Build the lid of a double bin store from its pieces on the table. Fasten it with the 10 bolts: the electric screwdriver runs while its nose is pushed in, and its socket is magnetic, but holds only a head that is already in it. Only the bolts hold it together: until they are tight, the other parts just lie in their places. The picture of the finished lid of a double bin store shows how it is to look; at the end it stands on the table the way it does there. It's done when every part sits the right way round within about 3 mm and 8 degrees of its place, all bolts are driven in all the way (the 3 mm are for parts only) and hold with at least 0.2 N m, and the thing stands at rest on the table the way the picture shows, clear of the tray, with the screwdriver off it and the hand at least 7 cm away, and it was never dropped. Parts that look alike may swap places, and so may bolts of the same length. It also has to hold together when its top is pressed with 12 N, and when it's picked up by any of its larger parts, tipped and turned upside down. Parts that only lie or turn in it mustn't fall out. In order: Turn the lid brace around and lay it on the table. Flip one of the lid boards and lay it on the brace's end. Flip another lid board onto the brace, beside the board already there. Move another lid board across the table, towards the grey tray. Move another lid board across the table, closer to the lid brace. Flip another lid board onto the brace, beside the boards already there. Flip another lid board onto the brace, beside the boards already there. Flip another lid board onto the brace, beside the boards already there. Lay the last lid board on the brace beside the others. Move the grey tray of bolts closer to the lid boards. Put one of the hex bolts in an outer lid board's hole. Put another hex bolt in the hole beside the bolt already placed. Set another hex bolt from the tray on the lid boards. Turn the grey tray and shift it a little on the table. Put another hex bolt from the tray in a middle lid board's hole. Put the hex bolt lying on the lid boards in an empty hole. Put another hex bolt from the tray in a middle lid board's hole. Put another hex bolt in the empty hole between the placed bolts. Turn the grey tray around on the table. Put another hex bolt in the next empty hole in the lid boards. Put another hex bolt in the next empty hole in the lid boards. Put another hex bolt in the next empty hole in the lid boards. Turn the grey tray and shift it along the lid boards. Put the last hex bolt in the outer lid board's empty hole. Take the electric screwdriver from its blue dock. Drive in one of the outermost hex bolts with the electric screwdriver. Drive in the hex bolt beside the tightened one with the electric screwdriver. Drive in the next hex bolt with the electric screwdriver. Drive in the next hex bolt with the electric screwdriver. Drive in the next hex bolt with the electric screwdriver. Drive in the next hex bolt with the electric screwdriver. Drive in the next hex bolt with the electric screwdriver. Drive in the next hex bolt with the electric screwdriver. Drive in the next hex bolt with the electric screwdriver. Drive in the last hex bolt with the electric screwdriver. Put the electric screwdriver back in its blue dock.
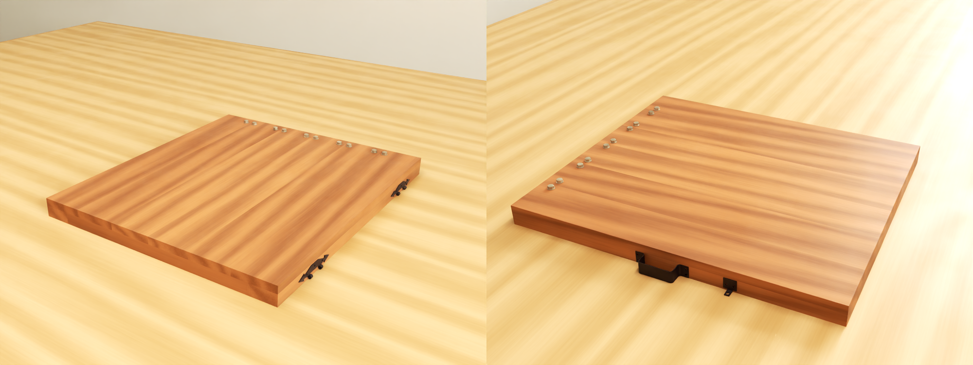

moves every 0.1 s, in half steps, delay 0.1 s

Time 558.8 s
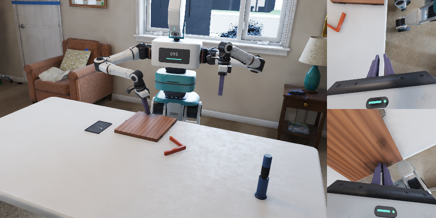C522 R482684689527595513456500590006e402614722 L587634650500600499520501598016e645598688

hold
hold
hold
hold
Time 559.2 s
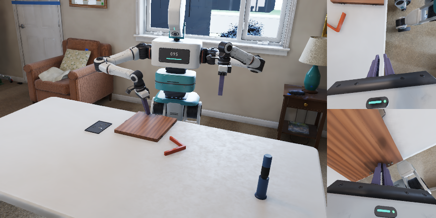C522 R482684689527595513456500590006e402614722 L587634650500600499520501598016e645598688

Re512572520
hold
hold
R500506500
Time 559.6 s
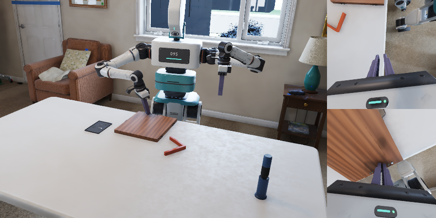C522 R482684689527595513456500590006e404622725 L587634650500600499520501598016e645598688

hold
hold
hold
hold
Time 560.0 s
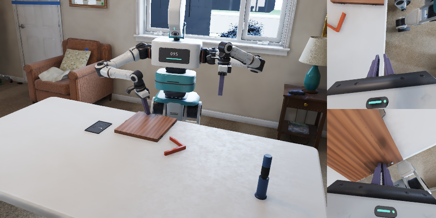C522 R482684689527595513456500590006e404622725 L587634650500600499520501598016e645598688

hold
hold
hold
hold
hold
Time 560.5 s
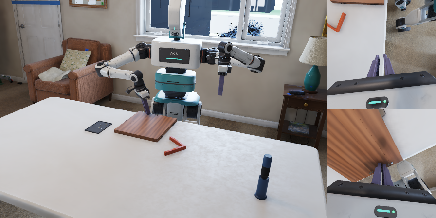C522 R482684689527595513456500590006e404622725 L587634650500600499520501598016e645598688

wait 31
R500506500500500500514
R500506500500500500505
hold
hold
hold
hold
hold
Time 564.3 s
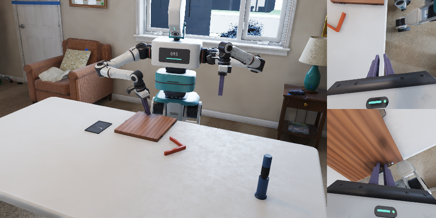C522 R482684689527595513456500590011e404622725 L587634650500600499520501598016e645598688

hold
hold
hold
R498500500
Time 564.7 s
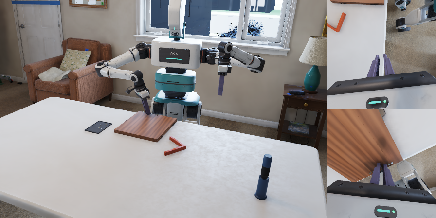C522 R482684689527595513456500590011e404622725 L587634650500600499520501598016e645598688

R498492500
R495480497500498500540
R486466491500496500540
R468468482498492502540
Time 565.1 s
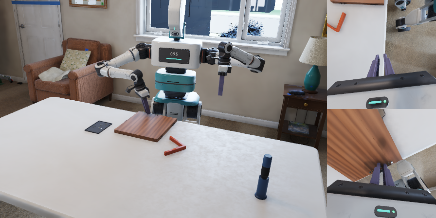C522 R482681689527595514455500589012e403621725 L587634650500600499520501598016e645598688

R448482472497486507540
R431494460495480507540
R417502451494476509540
R410502446494474509540
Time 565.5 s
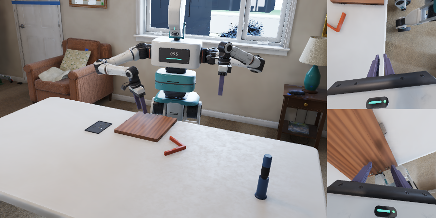C522 R471678683522597514446500584082e402618725 L587634650500600499520501598016e645598688

R412498444494474509525
R411498442492474510500
R407502443492472510500
R407504443491472508500
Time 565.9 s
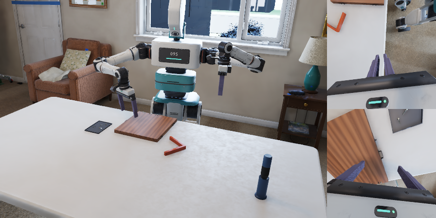C522 R449677669512599512429500570126e401614725 L587634650500600499520501598016e645598688

R407504443489474508500
R412504446489476508500
R419504449491476508500
R423504448491476508500
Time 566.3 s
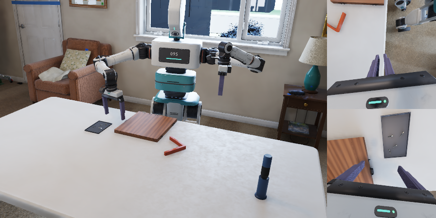C522 R431678658506599508418500557126e402612724 L587634650500600499520501598016e645598688

R424504446489476506500
R434502452489478506500
R451502467493484505500
R470502481494492503500
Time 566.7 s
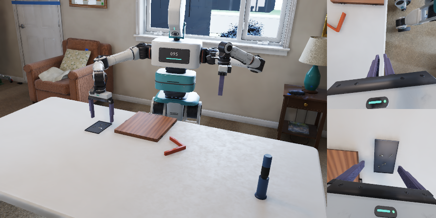C522 R415679647501600503409500541126e403611720 L587634650500600499520501598016e645598688

R488500492
hold
hold
R500500498500500500500
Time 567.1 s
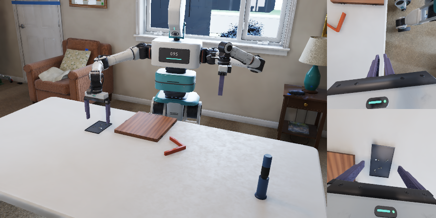C522 R411679645500600500407500538126e404611720 L587634650500600499520501598016e645598688

hold
hold
hold
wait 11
R500506500
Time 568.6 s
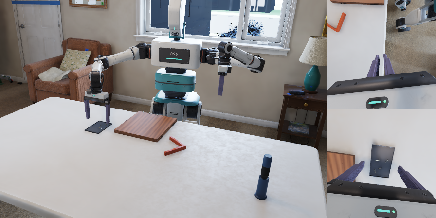C522 R411679645500600500407500538126e404611719 L587634650500600499520501598016e645598688

R500516500
R502526500
R502534498
R500536498
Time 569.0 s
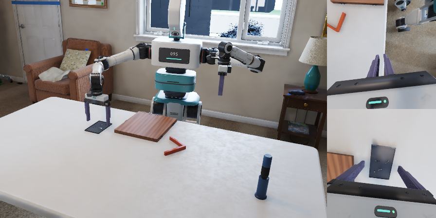C522 R411683645500600501407500538126e404612719 L587634650500600499520501598016e645598688

R500532498
R500522500
R500512500
R500506500
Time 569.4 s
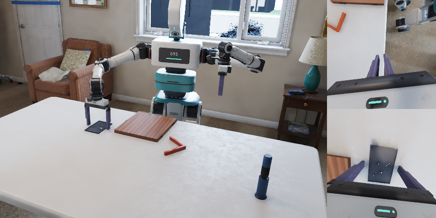C522 R411689644500600501407500538126e405615719 L587634650500600499520501598016e645598688

hold
hold
R500500500500500500460
R500500500500500498460
R500500500500500498460
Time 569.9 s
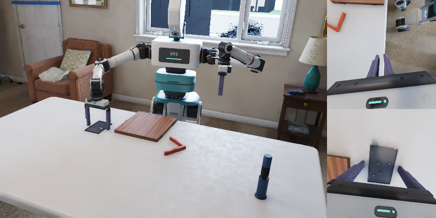C522 R411690644500600500407500538126e405615719 L587634650500600499520501598016e645598688

R500500500500500500500
hold
R500500500500500500475
hold
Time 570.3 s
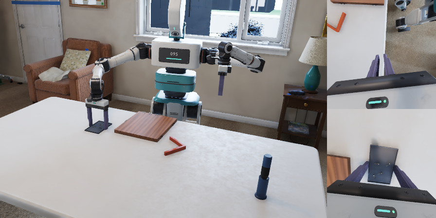C522 R411690644500600500407500538096e405615719 L587634650500600499520501598016e645598688

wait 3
R500496500
R500490498
R500478498
R502460500
R504448499
